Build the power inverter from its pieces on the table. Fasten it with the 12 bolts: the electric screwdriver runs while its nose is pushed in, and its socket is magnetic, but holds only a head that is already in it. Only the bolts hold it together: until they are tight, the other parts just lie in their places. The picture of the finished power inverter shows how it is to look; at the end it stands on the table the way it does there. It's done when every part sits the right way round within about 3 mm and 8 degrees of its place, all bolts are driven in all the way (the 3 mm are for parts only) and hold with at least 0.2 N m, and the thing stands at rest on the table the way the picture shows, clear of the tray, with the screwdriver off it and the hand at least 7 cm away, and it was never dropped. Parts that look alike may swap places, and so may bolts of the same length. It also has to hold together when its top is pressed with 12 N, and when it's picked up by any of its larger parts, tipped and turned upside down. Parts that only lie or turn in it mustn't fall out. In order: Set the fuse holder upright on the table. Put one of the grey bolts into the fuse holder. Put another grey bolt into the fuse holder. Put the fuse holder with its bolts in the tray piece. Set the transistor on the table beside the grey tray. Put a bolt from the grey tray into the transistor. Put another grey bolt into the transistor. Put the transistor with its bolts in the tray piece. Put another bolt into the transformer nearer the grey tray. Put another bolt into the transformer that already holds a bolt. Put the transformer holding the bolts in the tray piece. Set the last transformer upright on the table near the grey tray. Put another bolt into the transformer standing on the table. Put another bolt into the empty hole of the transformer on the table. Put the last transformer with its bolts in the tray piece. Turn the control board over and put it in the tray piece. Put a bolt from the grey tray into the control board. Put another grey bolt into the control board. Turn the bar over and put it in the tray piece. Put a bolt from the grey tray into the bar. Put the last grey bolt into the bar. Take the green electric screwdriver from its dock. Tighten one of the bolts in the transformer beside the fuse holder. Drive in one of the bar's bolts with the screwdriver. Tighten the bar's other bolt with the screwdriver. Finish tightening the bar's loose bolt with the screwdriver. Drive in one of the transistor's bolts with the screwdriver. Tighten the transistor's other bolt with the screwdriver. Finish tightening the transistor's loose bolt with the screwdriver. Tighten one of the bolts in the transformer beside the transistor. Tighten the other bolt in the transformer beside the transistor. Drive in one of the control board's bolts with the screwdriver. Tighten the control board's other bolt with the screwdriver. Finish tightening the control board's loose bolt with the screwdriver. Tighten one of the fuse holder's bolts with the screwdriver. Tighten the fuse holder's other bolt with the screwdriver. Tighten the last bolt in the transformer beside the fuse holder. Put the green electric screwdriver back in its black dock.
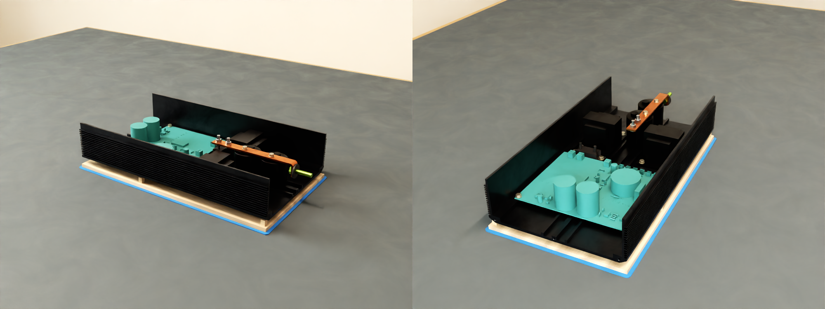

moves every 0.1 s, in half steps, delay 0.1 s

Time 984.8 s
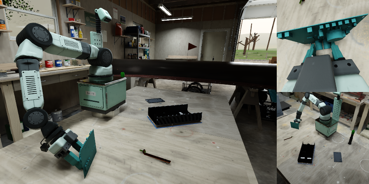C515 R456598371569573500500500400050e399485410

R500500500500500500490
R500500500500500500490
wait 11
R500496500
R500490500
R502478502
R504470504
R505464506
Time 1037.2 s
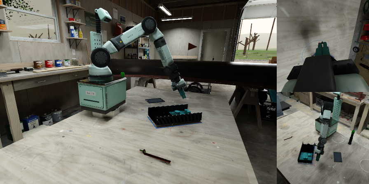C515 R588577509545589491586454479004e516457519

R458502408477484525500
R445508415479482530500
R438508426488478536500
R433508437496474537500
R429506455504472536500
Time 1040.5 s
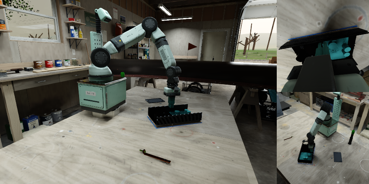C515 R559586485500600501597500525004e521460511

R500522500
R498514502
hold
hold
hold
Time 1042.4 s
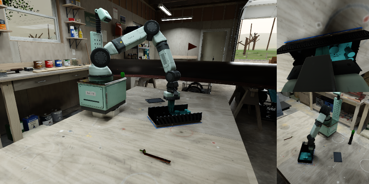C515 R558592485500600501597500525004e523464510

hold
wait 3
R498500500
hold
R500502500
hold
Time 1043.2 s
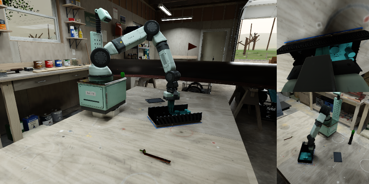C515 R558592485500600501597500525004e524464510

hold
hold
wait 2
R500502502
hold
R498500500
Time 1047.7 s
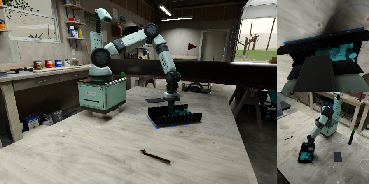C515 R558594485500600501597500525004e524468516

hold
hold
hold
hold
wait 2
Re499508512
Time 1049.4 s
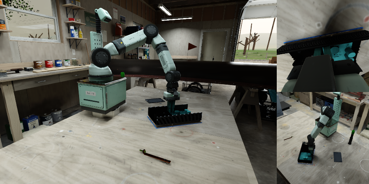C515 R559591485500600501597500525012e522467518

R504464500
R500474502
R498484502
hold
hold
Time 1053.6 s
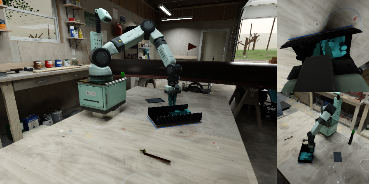C515 R562580487504600501597495523020e517460521

R573480542503516472500
R588486553502522466500
R591494557502526464500
R590496555504532461503
R582496553504536463500
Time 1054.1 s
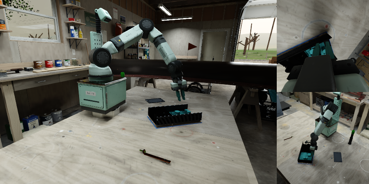C515 R584576499533594499594467504020e516460524

R572494553506540467506
R550494551507542473500
R531496545508542481500e487524548
R519498546508538485500
R509500545509536491500
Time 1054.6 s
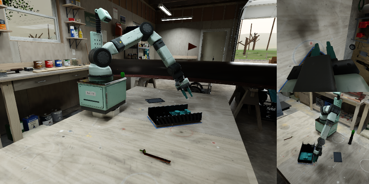C515 R598575512553584487578446468026e512467536

R499500544510536497500
R485502552512538499504
R470506560517542504500
R454508573519546510505
R444504578520546516500
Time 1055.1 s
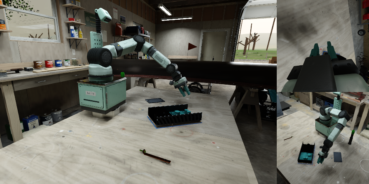C515 R594576527547586480561452436032e497486561

R437504583520540520500
R431506584520536522500
R425506585523532524500
R423504589523528528500
R429506586523522528505
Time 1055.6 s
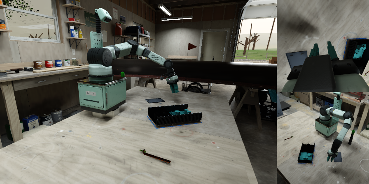C515 R575577550522596485541477412032e487487567

R436512581521518524500
R449526568518514520500
R463542550514510517500
R475552533509508511497
R488554517507504505500
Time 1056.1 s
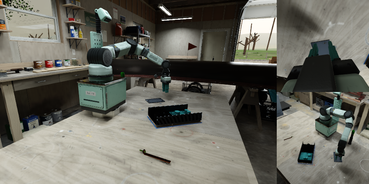C515 R561584568502600499531498405037e487489567

R495548507
R498534502
R498520500
hold
hold
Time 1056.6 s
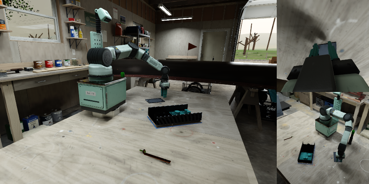C515 R560593570501600501530500404034e489494567

hold
hold
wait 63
R500504500
R500514500500500502500
R500522500
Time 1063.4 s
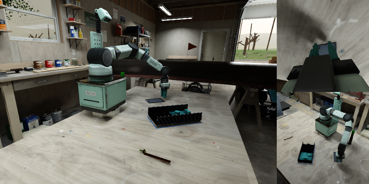C515 R560594570500600501530501405034e489495567

R498524500
R494520499498500500500
R490510497
R487502495
R487494495
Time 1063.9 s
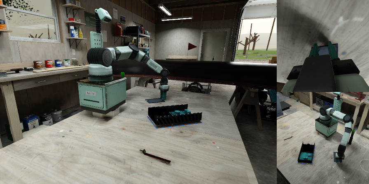C515 R558598569500600500530500404034e489497567

R483488494500500500497
R475480493
R459480488500500500491
R436488481
R421496474500500500491
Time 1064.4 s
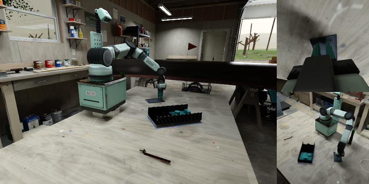C515 R548595566500600500530500405022e482489570

R416498471
R418498469500500500494
R418496469
R423500472498500502495e456476507
R443512478
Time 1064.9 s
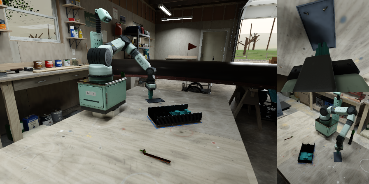C515 R526594558500600500530500404000e469479572

R466520486
R487522495
R504518502500500500500
R512510503
R513498505
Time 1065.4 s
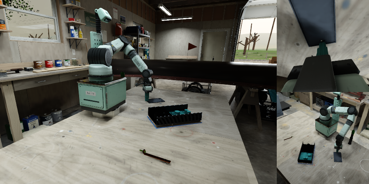C515 R523599557500600500530500404000e469481573

R510488503
R510478503500500500515
R515470504
R521466508500500500535
R525468509
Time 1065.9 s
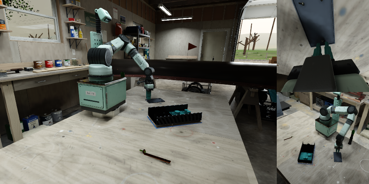C515 R527592558500600500530500404029e469478572

R529474509500500500530
R527476511
R527476511500500500529
R527474511
R523474508500500500516
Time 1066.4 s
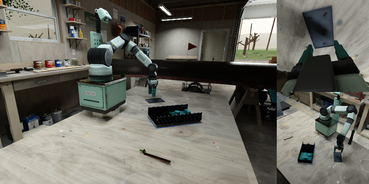C515 R534585561500600500530500404080e471476570

R519472506e500496498
R513474505
R504480504
R502488500
hold
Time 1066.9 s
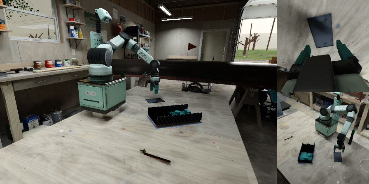C515 R537579562500600500530500405089e471474570

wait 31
R500500500500500500496
hold
hold
hold
R500500500500500500486
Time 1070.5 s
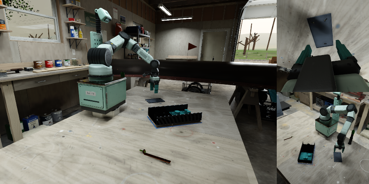C515 R537579562500600500530500405085e471474570

hold
R500500500500500500481
hold
hold
hold
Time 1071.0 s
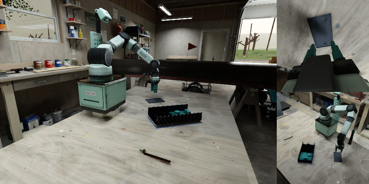C515 R537579562500600500530500405053e471474570

R500500500500500500481
hold
hold
hold
R500500500500500500486
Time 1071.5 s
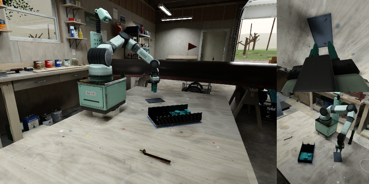C515 R537579562500600500530500405034e471474570

hold
R500500500500500500495
hold
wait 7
R504500502500498498500
R511502507501494494500
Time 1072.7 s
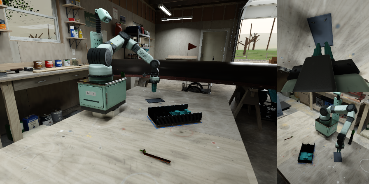C515 R537579562500600500530500405015e471474570

R522506514503490490500
R530508521504486485500
R539510526506480481500
R545510529505476475500
R554508532503474472500
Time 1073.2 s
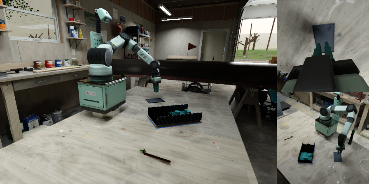C515 R545581567513599505542499409015e472475570

R560506538501472468500
R566502537498470464500
R568498535496470460500
R568496533491470457500e506512501
R569492525483474456500e508512501
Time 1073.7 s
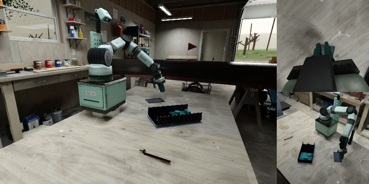C515 R562582576542590510562480424015e473480571

R566486517477478456500e508516501
R559484508473482459500e506518503
R552484496465486459500
R541486488460492466500e506522503
R530486477455498471500e512518501
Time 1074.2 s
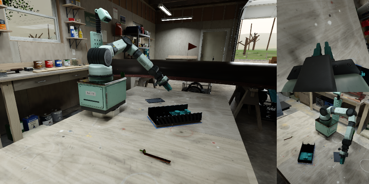C515 R578579578572569499558439447015e476485571

R516490462449504479500e508520501
R501496458446508488500e506526503
R487500457447512498500e508524501
R471506457447516508500e510522501
R455512455448520518500e510522499
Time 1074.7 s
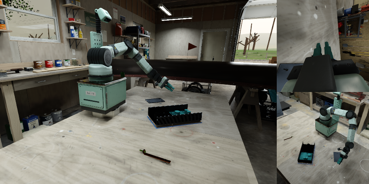C515 R579577568577553465548415479015e478490572

R441516456451520527500e510520499
R429520461454520535500e510520499
R422522468458520543500e512520499
R417522473463520548500e512520499
R413520479469520552500e510518497
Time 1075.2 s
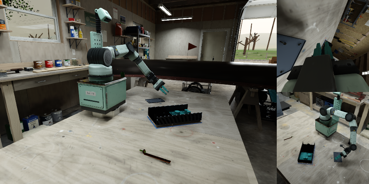C515 R563582558555550433569427502015e480494572

R412516485474518553500e510518497
R417512493480514553500e508514497
R421508498483512550500
R432506501487510546500e508512497
R440502502490510541500
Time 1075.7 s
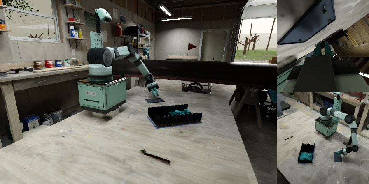C515 R538586556516551415596473502015e482499571

R452500505494508533500e504510500
R462500506497506526500
R472500505498504518500
R486498502499502510500e500504500
hold
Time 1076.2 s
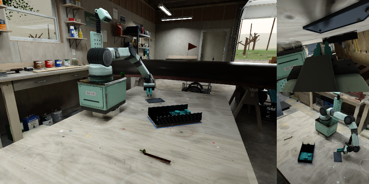C515 R527586557498549413600499497015e483500571

hold
hold
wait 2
R498504500
R498508500
R498514500
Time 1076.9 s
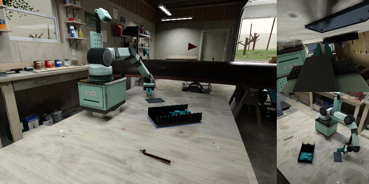C515 R526587557498549413600500497015e483501571

R498520500
R500520500
R502516500
R500510498
R500504498
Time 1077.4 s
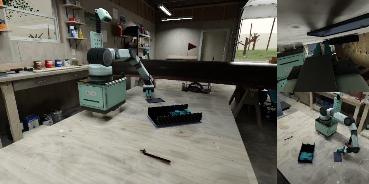C515 R526591557498549413600500497015e483505571

hold
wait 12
R500500500500500500503
R502504502
R504508502500502500497
R506512499
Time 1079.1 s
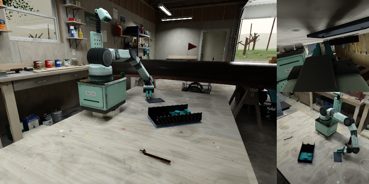C515 R527592557497549413600500497018e484506570

R506516497500502502493
R504518498
R504518502
R502512502
R502506502
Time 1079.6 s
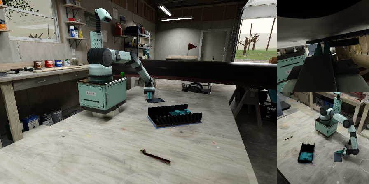C515 R528596557496549413600501496011e486511569

hold
R500500500
hold
hold
R500500500500500500489
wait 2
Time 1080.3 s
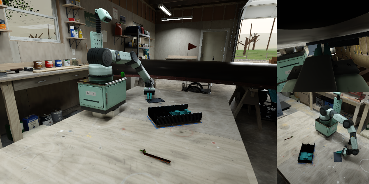C515 R528597557496549413600500496007e486511569

hold
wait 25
R500496500500500498500
R500490500502500498500
R500482500508502495500
R500474500513504491500
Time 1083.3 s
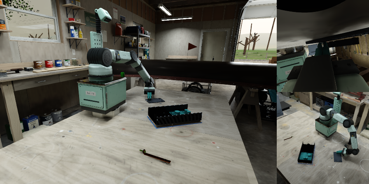C515 R528595557497550413600499496006e486510570

R500468500520506484500
R502466498526510479500
R504470498533514474500
R504476498537516472500e475406491
R504484498539516474500
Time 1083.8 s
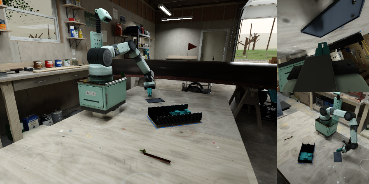C515 R529587556502572431596480482006e481483569

R504490498540518476500
R504496500542520475500
R504500502542520477500
R502502502542522479500
R502504502542522481500
